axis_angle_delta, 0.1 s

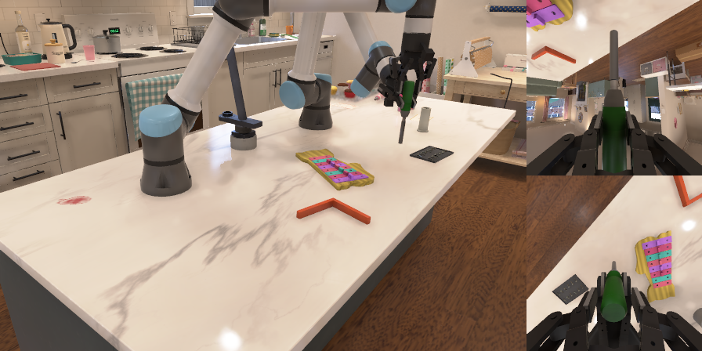R 558 110 286, 0 -1 -100, -71 -71 1, 49. L 554 114 238, 64 -65 -42, 71 70 0, 29. Camera 979 -1115 516, -57 72 -39, 78 62 1

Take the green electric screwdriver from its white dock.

right rotation: 0.51 -0.86 -0.07 0.1
left position: 0.0 0.0 0.0; gripper: 0.0
